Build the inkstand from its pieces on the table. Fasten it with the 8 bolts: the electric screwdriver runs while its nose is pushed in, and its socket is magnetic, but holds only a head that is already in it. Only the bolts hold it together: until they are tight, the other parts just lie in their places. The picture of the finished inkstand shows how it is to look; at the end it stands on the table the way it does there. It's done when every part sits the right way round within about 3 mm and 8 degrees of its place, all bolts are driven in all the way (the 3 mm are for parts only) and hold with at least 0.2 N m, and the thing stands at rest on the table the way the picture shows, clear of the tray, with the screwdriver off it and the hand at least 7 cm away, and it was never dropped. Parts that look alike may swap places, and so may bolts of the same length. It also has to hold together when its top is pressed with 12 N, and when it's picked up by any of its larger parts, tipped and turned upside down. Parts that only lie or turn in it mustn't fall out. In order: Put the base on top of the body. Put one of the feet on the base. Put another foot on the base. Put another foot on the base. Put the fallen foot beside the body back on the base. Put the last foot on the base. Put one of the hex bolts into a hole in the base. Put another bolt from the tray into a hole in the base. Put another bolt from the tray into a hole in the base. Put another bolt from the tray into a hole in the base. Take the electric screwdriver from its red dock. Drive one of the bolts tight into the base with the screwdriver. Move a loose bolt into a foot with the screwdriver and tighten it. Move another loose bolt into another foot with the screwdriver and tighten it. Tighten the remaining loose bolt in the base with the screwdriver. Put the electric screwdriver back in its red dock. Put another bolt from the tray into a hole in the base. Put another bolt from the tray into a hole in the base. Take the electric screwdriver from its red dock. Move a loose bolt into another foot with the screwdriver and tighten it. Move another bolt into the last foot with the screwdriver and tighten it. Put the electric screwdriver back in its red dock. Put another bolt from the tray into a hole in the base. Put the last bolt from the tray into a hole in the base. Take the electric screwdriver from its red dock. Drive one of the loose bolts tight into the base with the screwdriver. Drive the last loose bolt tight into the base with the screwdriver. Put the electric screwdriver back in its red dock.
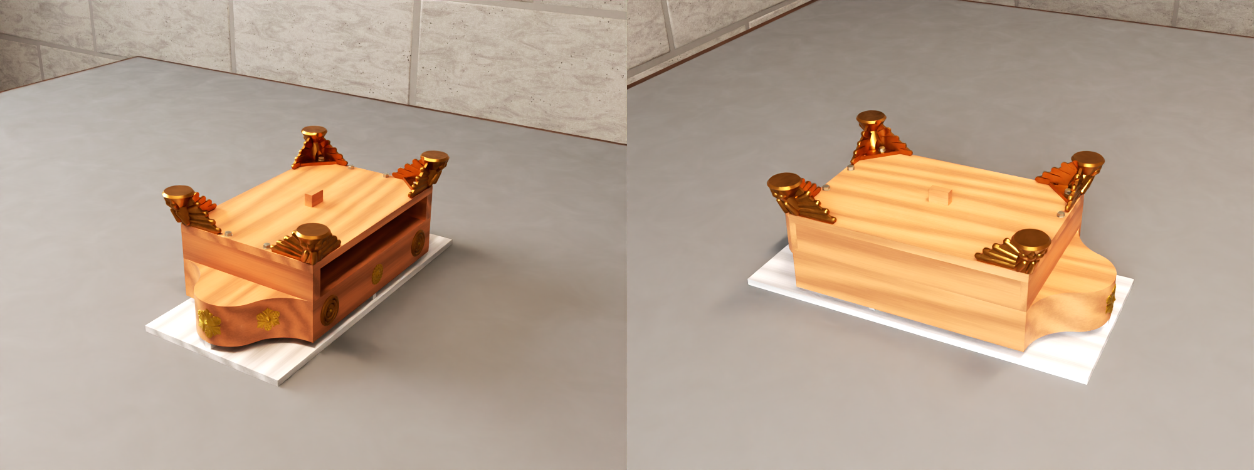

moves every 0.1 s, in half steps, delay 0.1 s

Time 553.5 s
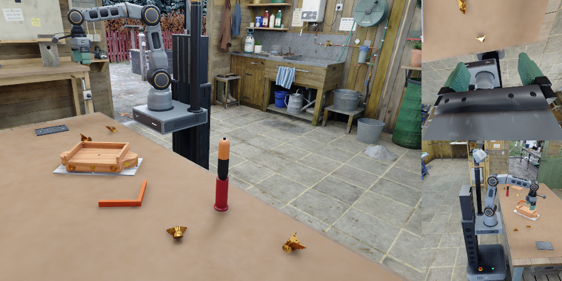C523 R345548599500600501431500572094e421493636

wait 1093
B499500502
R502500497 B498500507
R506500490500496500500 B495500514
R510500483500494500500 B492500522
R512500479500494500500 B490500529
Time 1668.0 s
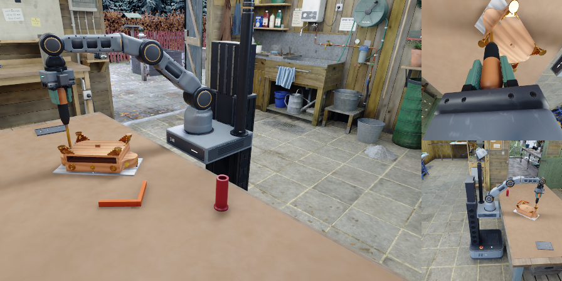C523 R366570500500600501544499590034e436528546

R500500500500398500500
R500500500500398500500
R500500500500396500500
R500500500500396500500
R500500500500396500500
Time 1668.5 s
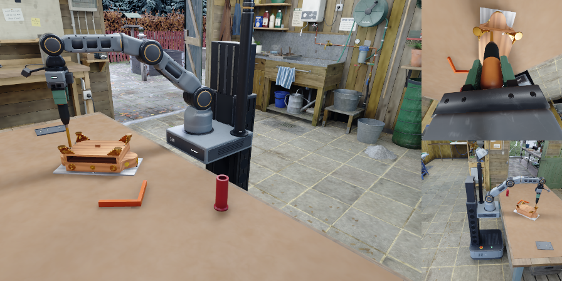C523 R366570500500600501454499589034e436528546

R500500500500398500500
R500498500500398500500
R500500500500398500500
R500500500500396500500
R500500500500396500500
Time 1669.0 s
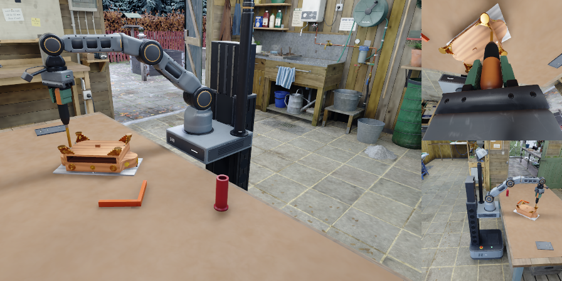C523 R366570500500600501402500517034e436528546

R500500500500396500500
R500500500500396500500
R500500500500396500500
R500500500500398500500
R500500500500398500500
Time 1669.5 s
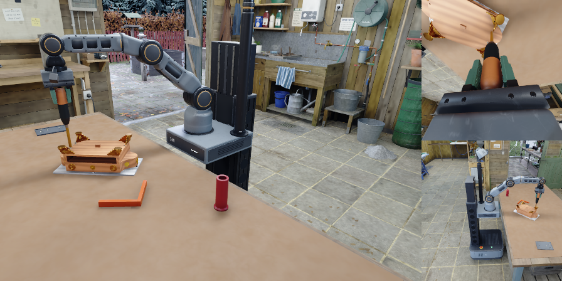C523 R366570500500600501428501431034e436528546

R500500500500398500500
R500500500500398500500
R500500500500398500500
R500500500500414500500
R500500500500434500500
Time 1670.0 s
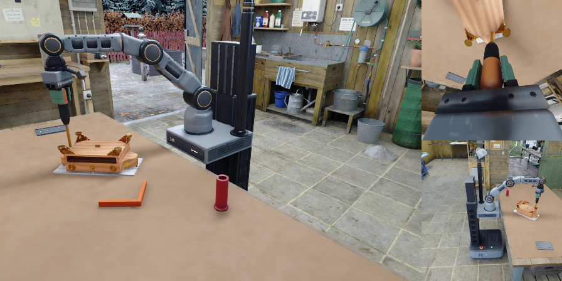C523 R366570500500600501510501400034e436528546

R500500500500462500500
hold
hold
hold
hold
hold
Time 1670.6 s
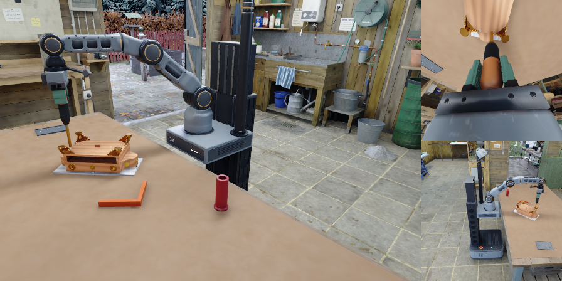C523 R366570500500600501532501405034e436528546

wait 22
R500496500
R500490500
R500480500500502500500
R502470501500506500500
R501470505500520500500
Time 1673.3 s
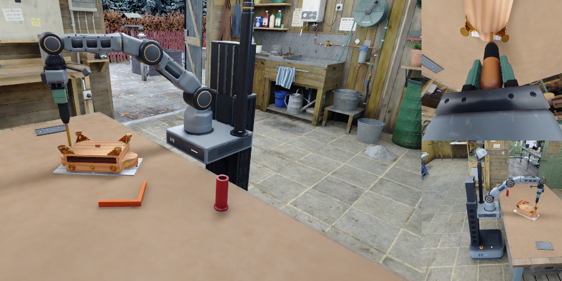C523 R366567500500600501531501405034e436529545

R502476508500540500500
R503484514500562500500
R504492516500578500500
R505498519500588500500
R506500520500592500500
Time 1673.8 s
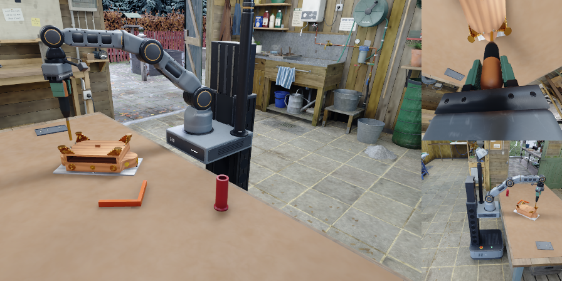C523 R366564503500600501482501402034e437526548

R506500520500594500500
R506498520500592500500
R504498521500592500500
R504498521500592500500
R505498519500594500500
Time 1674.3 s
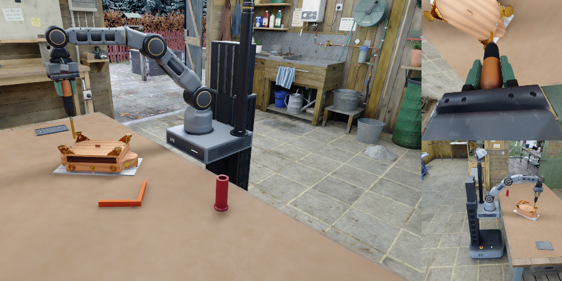C523 R368564508500600501415500447034e440522551

R505498519500594500500
R505500519500592500500
R506498520501594498500
R506498520501592498500
R505500519500592500500
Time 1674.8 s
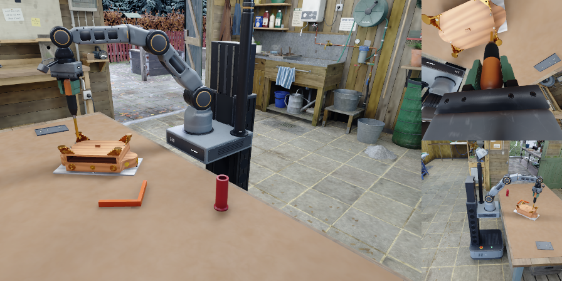C523 R369564513501600501404500528034e443519554

R505500519500588500500
R505500519500582500500
R501500517500566500500
R497502517500546500500
R496504514500524500500
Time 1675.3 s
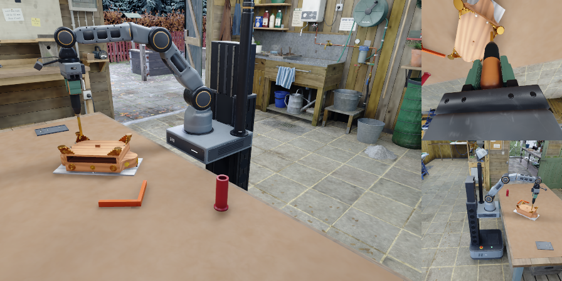C523 R370565518500600501444500583034e445516557

R497502510
hold
R499498502500500500500
hold
hold
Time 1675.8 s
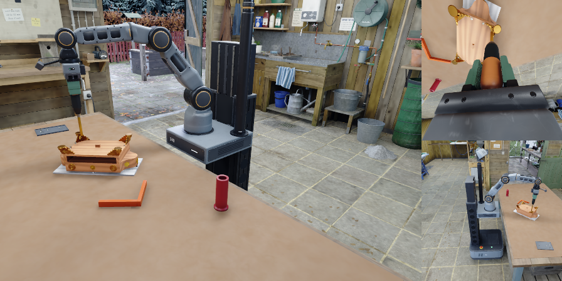C523 R369566519500600501450499587034e444516557

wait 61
R501498498
R502496497500502500500
R502492492500508500500
R502484489500518500500
R500476484500536500500
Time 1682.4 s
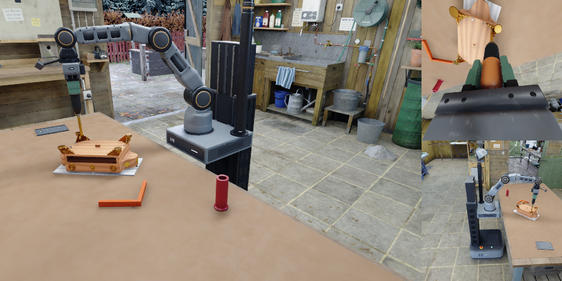C523 R369564518500600501456499590034e444517557

R499470478500552500500
R498464476500568500500
R496462476500582500500
R496468476500590500500
R494476475500592500500
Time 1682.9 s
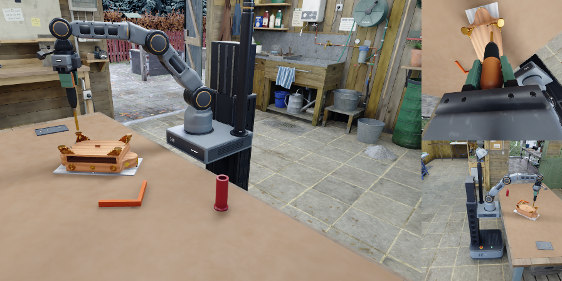C523 R368556512500600501517499598034e441520553

R495486474500592500500
R494494475500592500500
R494506475500592500500
R496514476500592500500
R496524476500588500500
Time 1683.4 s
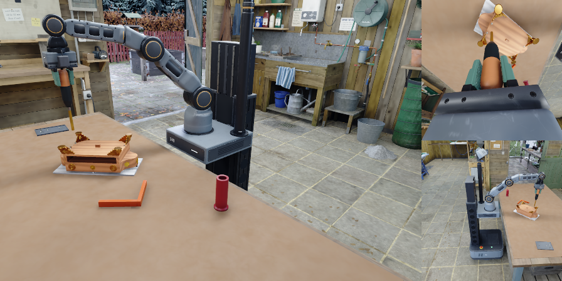C523 R367556505501600501584499554034e437526548

R493528477499582502500
R494534480500570500500
R497536486500554500500
R498532492500534500500
R499524497500518500500
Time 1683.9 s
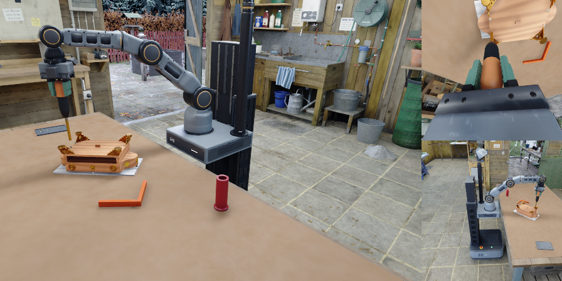C523 R366565501500600501600500501034e436528546

R501518498500508500500
R502512501
R502504501
hold
R500498500
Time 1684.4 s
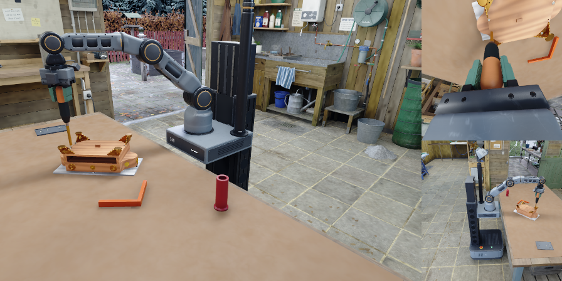C523 R366568501500600501600500497034e436528546

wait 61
R501500498
R499502497
R500502496
R499500497
R501500498
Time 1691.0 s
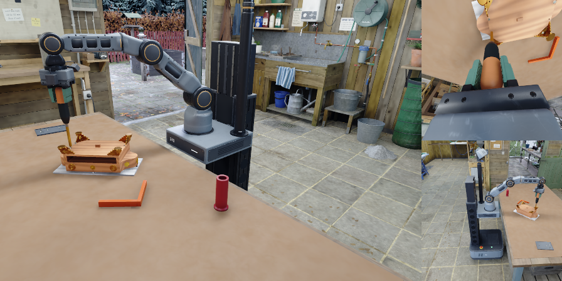C523 R366569500500600501600500497034e436528546

hold
R500500500
R500500500
hold
hold
hold
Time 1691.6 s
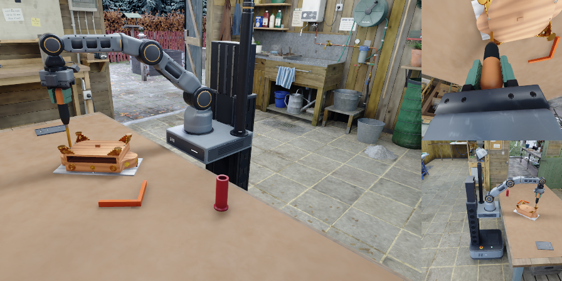C523 R366570500500600501600500497034e436528546

hold
hold
hold
hold
R502498501500498500500
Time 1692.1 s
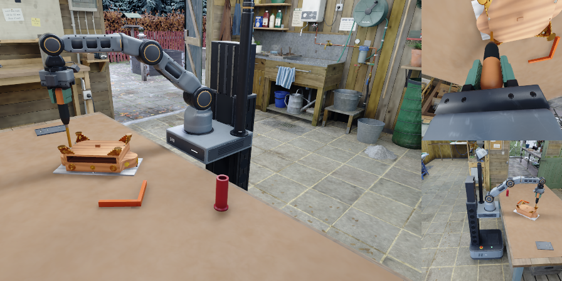C523 R366570500500600501600500497034e436528546

R502500501500480500500
R500500500500458500500
R500502500500432500500
R500502500500410500500
R500498500500400500500
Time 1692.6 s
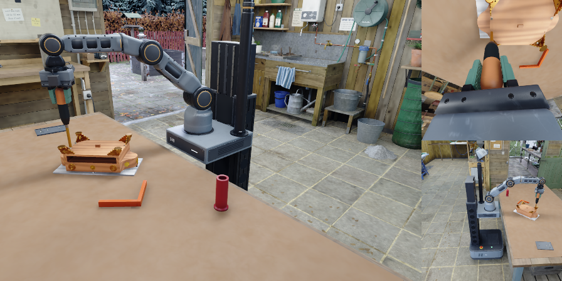C523 R366570500500600501594500533034e436528546

R500500500500398500500
R500500500500398500500
R500502500500396500500
R500502500500398500500
R500500500500396500500
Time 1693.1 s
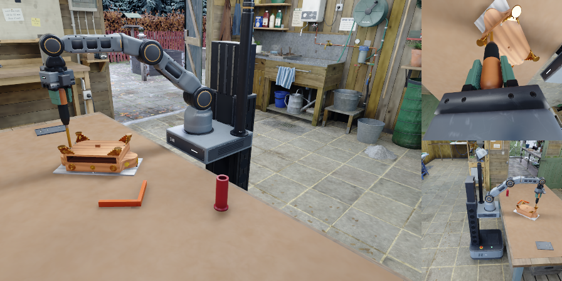C523 R366570500500600501530499595034e436528546

R500500500500396500500
R501500498500396500500
R501500498500398500500
R500500500500398500500
R500500500500396500500
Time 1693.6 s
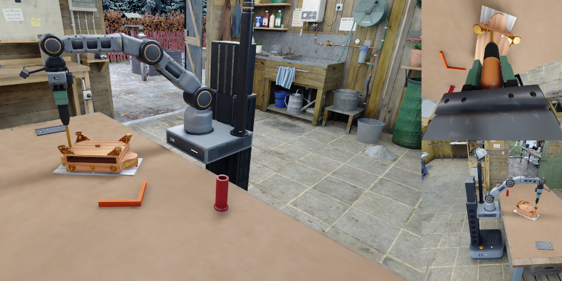C523 R366570500500600501442499581034e436528546

R502500501500396500500
R502500501500398500500
R500500500500398500500
R500500500500398500500
R500500500500396500500
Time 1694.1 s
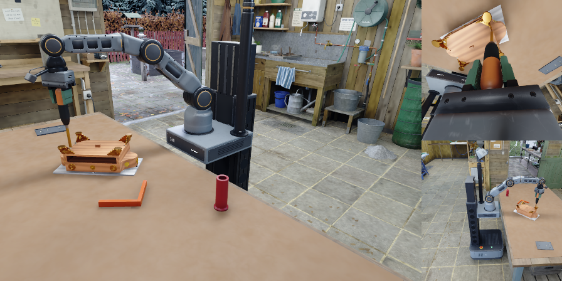C523 R366570500500600501400500502034e437528546

R500500500500396500500
R500500500501396498500
R500500500500398500500
R502500501500398500500
R500500500500396500500
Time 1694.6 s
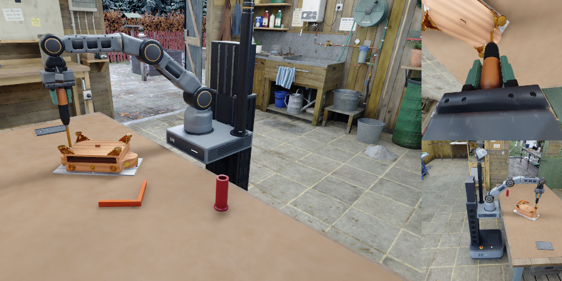C523 R366570500499600501438500422034e437527546

R500500500501396498500
R500500500501398498500
R501498503500412500500
R501500503500430500500
R500500500501458498500
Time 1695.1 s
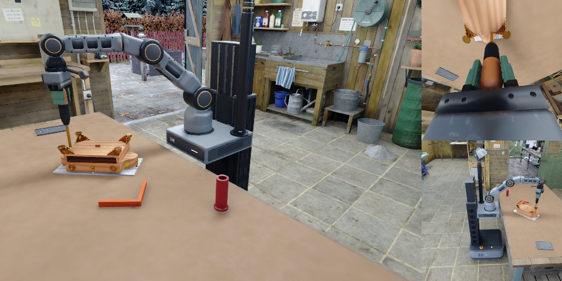C523 R366570500499600501519501402034e437527546

R500500500501482498500
hold
hold
hold
hold
